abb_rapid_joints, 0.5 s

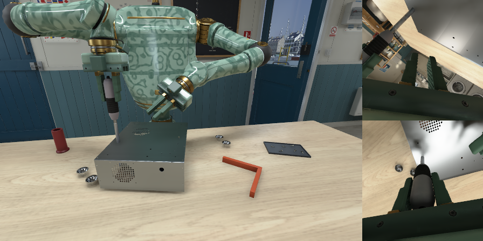R joints 94 37 -91 104 -127 107 50, 462 -155 257, 0 0 -100, 29 96 0, 31. L joints 72 34 -95 110 36 -31 86, 475 -35 203, 43 -75 -51, 57 66 -49, 18. Torso joints 364. Base. Camera 978 -21 364, -93 13 -35, 15 99 -1
T_ROB_R: MoveAbsJ [93.7,37.3,-90.9,104.4,-126.7,107.4,49.7], vmax, fine, tool0;
T_ROB_R: g_MoveTo 31.4;
T_ROB_L: MoveAbsJ [71.7,34.1,-94.8,109.8,35.7,-30.7,86.2], vmax, fine, tool0;
T_ROB_L: g_MoveTo 18.0;
Set_torso [364.2];
Set_base [0.0,0.0,0.0];

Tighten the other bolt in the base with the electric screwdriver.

T_ROB_R: MoveAbsJ [93.2,37.3,-91.0,104.3,-127.1,106.8,50.0], vmax, fine, tool0;
T_ROB_R: g_MoveTo 0.3;
T_ROB_L: MoveAbsJ [71.7,34.0,-94.9,109.6,35.7,-30.6,86.2], vmax, fine, tool0;
Set_base [0.1,0.2,0.0];
